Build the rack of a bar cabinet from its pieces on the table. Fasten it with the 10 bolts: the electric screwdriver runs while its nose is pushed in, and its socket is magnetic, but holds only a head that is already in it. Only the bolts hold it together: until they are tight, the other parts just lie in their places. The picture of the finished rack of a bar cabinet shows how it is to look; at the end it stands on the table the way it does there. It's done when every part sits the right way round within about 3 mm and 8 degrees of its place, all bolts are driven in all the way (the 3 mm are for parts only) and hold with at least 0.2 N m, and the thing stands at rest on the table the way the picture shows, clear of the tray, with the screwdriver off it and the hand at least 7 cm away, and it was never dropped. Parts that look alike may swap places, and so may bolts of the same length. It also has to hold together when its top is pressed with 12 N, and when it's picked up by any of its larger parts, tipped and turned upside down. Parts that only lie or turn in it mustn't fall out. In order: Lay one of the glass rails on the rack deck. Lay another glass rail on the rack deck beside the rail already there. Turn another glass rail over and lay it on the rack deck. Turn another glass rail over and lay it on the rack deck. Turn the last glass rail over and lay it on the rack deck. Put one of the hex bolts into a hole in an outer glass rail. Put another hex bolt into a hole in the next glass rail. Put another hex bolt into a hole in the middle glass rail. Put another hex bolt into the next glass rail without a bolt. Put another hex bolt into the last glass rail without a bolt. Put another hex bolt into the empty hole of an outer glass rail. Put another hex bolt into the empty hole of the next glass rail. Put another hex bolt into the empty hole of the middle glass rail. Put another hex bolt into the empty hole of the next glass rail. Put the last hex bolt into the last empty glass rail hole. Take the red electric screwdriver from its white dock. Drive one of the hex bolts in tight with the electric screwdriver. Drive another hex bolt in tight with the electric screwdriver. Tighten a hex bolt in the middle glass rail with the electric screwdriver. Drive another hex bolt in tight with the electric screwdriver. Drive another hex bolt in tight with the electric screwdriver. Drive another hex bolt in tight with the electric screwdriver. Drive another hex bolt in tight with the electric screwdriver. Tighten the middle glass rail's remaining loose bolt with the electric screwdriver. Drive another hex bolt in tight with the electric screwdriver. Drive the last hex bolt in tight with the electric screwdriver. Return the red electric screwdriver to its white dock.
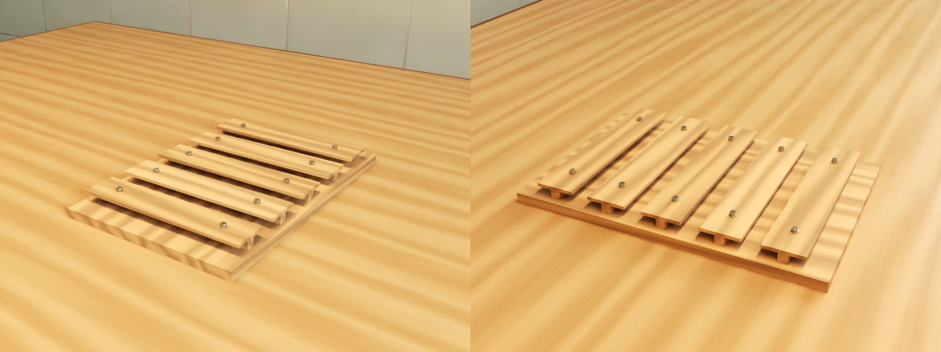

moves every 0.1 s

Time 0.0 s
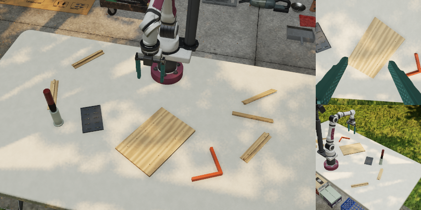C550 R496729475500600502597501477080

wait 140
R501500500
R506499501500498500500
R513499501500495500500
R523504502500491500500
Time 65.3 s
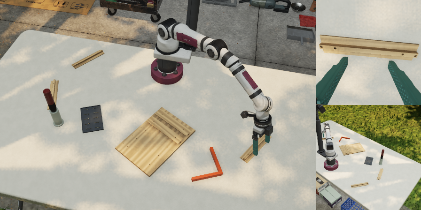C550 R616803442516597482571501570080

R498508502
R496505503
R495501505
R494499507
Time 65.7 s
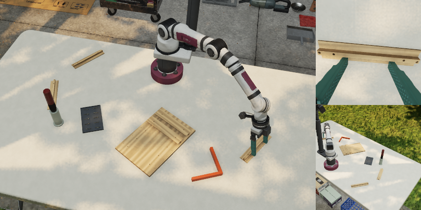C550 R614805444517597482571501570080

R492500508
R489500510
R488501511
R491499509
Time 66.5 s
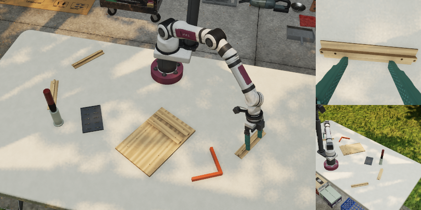C550 R609802449517597482571501570080

R501487499
R500492499
hold
hold
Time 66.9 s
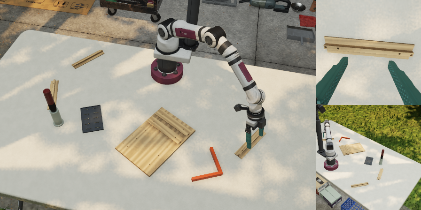C550 R609799449517597482571501570080

hold
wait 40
R501497501501502500500
R502492502501505500500
R502489503502510500500
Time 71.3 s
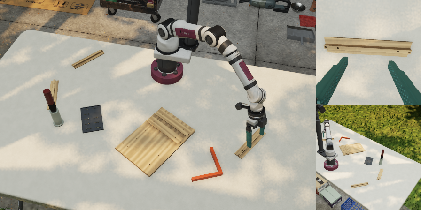C550 R609797449516597482574500567080

R503489505503515500500
R504492506503518500500
R505495507503518500500
R505497507504518500460
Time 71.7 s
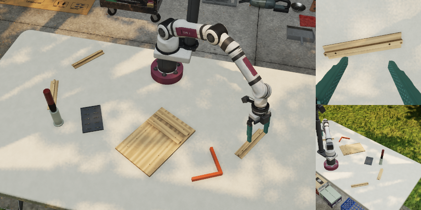C550 R611794451512598483587498549080

R504497507504519500460
R504498506504519500460
R504498506503518500460
R504499506503518500473
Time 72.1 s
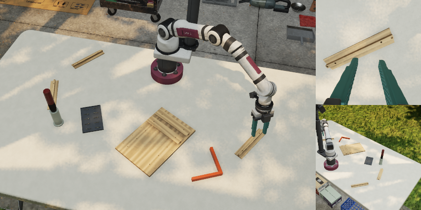C550 R613793454507599486598496520036

R504500506504519500500
R504501506504519500500
R505501506503518500500
R505501507503518500500
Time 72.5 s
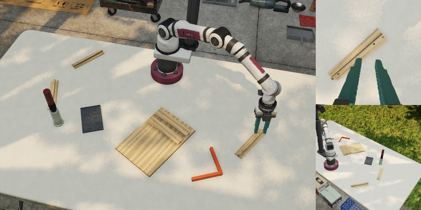C550 R615793457503599490600496492026

R504501506504519499500
R503502506504519499500
R503503507503518500500
R504503507503518500500
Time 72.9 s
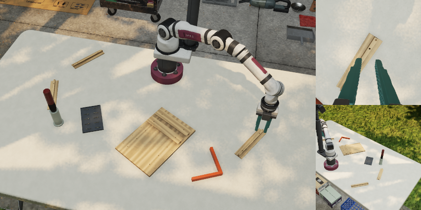C550 R617794460502600494594496465026

R504503507504518500500
R504504506504519500500
R504505506503519500500
R505507506503518500500
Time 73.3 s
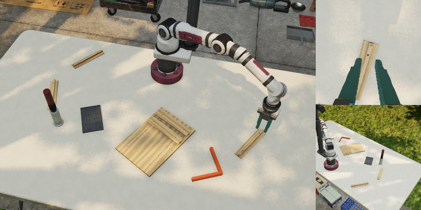C550 R619796463500600499581499441026

R505509506503516499500
R503511504502512499500
R501511502501507500500
R501508501501503500500
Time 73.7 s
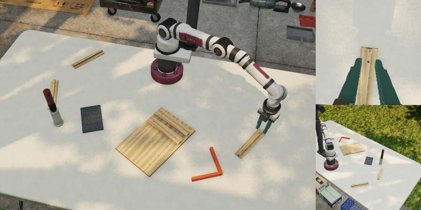C550 R620800464501600502571501429026

hold
hold
hold
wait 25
R500503500
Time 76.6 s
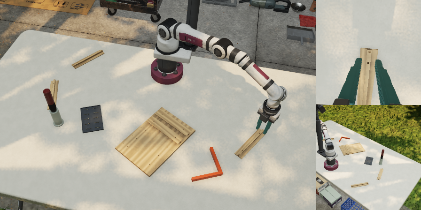C550 R620800464501600502571501429026

R500507500
R500510500
R500510500
R500509500
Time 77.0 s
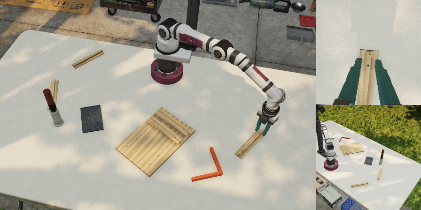C550 R620804464501600502571501429026

R500506499
R500503499
hold
hold
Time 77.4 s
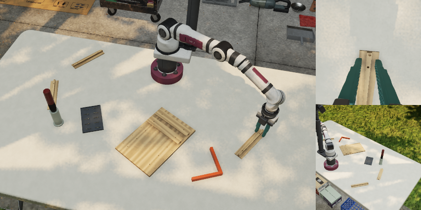C550 R620806464501600502571501429026

hold
R500500500500500500474
hold
hold
hold
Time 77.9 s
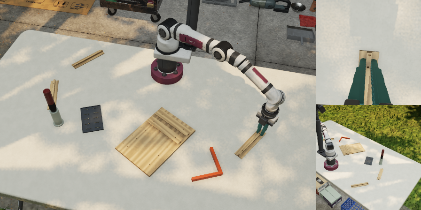C550 R620806464501600502571501429009

hold
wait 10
R501495500
R502489501501500498500
R506481502504501494500
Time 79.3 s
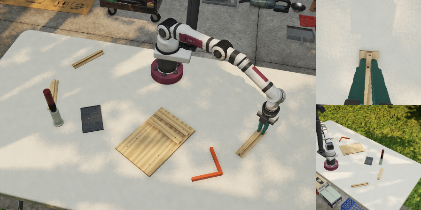C550 R620804464502600502571500429009

R511475503507503489500
R513472503509503486500
R513472503510503485500
R512473502510503484500
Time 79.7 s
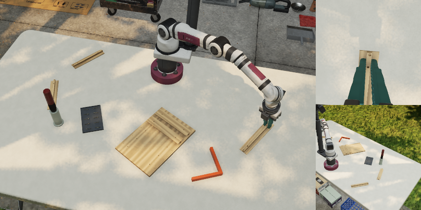C550 R626791465523596515567495426009

R512473501510504483500
R510474500510504483500
R508475500510503484500
R505477499511503484500
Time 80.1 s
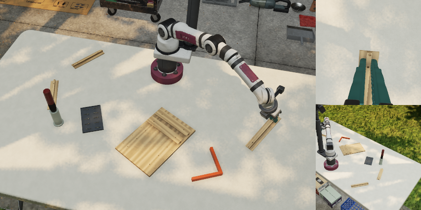C550 R629780465546585526561491422009

R503478498511503484500
R502479497510503484500
R501480497510504484500
R500481497510504484500
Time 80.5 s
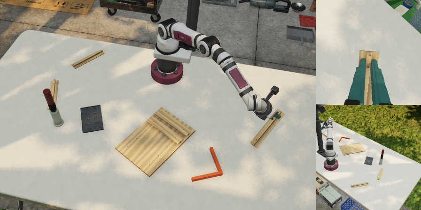C550 R630772464565568534555489417009

R499483496510503484500
R498485495510503484500
R497486494510503483500
R496489495510503483500
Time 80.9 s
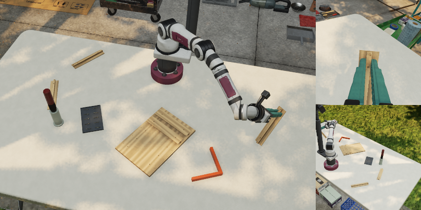C550 R628766461580545539548489413009

R495491495510503484500
R494492494510504484500
R494493494510504484500
R493495494511503484500
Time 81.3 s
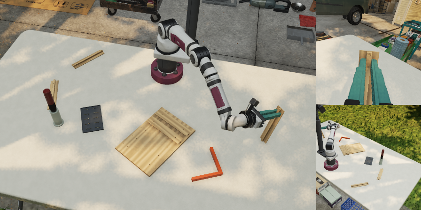C550 R626762459590519539541491409009

R492497495510503484500
R491499495510503484500
R492501496510503484500
R492503496510503484500
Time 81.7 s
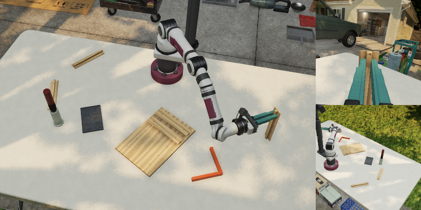C550 R622763457593493536536496407009

R492505496510503484500
R493507496508503487500
R495508497506503490500
R497507499
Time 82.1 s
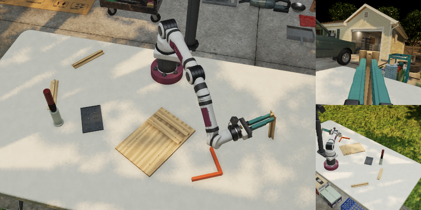C550 R619766455591473530531500405009

R499506500501500498500
hold
hold
hold
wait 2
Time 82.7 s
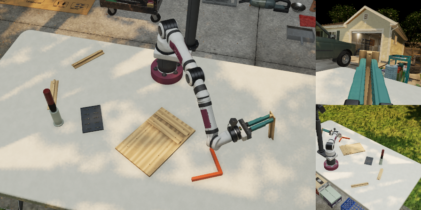C550 R619767455591473531532500405009

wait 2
R499501499500500501515
R493502497499500504505
R485503495498500507500
R478507494496500512500
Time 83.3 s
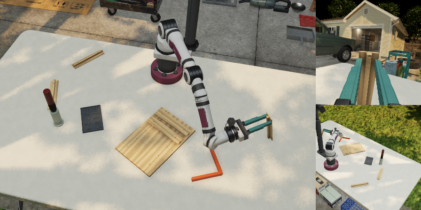C550 R615768454593480531531500405018

R473511492495500516500
R470514491494500517500
R470517490494500518500
R472520490494499518500
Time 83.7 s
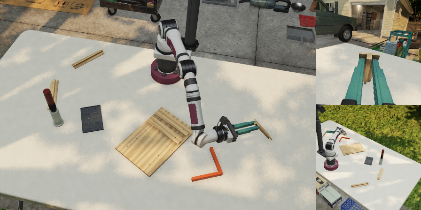C550 R603774450595505531531500405014

R473522490494499518500
R475523491494500518500
R477525492494500519500
R480526493494500518500
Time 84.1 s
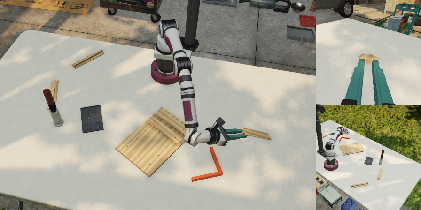C550 R593784447590532529531500405014

R481528493494500518500
R483530494494500518500
R485532494494500518500
R488532495494500517500
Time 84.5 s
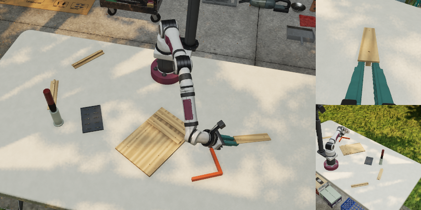C550 R586796444579555526531500405014

R490529496495500515500
R493522498496500512500
R494514498497500508500
R493507498499500504500
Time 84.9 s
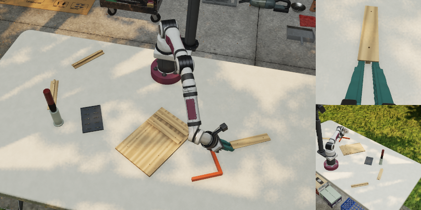C550 R583804443570568523531500405014

R492502497
R492500497
R492500498
R491500498
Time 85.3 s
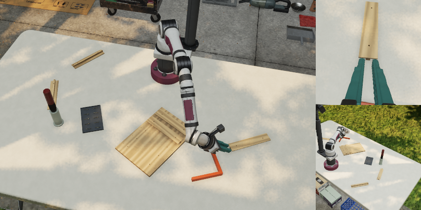C550 R580805442570568523531501405014

R492499498
hold
R499500500
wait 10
R500499500
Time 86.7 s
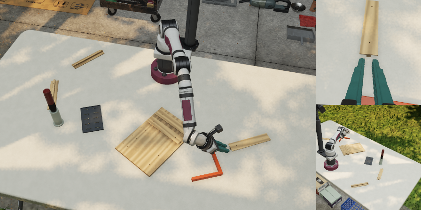C550 R578805442570568523531501405014

R500493500
R501487501499500501500
R506483503498500505500
R513482505497500510540
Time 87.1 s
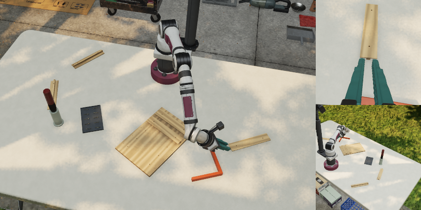C550 R579800443568570522531500405014

R518486506495500515500
R521491507495500518500
R522495508494500519500
R523498508494500519500
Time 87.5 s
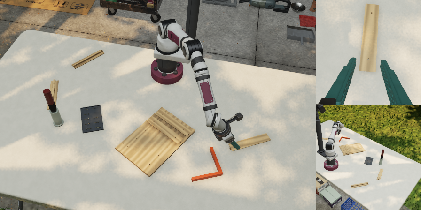C550 R588796446549586516530501405054

R522500508494500518500
R522502508494500518500
R522504507494500519500
R523506506494500519500
